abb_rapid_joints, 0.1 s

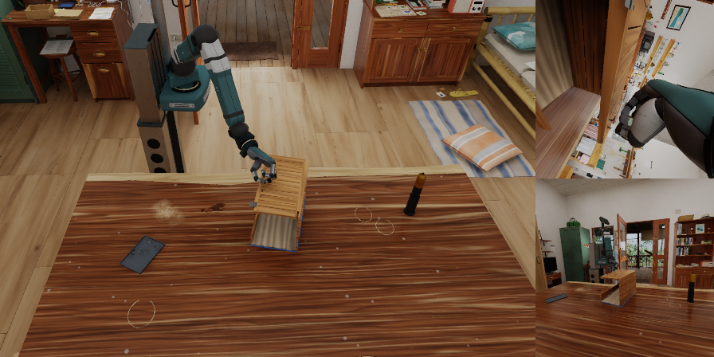R joints 54 44 106 -41 -69, 443 -574 227, -5 -89 -45, 99 -10 9, 0, tips 17 39 106, 19 52 108, 6 43 72. Torso joints 666. Base. Camera 491 -1656 1282, -2 72 -69, 100 4 1
MoveAbsJ [54.2,43.5,105.5,-41.2,-68.8], vmax, fine, tool0;
g_MoveTo 0.0;
Set_thumb [17.5,39.3,106.4];
Set_index [19.0,52.1,108.3];
Set_middle [6.3,43.3,71.7];
Set_torso [666.2];
Set_base [0.0,0.0,0.0];

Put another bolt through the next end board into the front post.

MoveAbsJ [54.0,44.9,105.4,-42.7,-68.9], vmax, fine, tool0;
Set_thumb [17.5,40.1,105.4];
Set_index [19.1,51.0,107.5];
Set_middle [6.2,43.5,72.0];
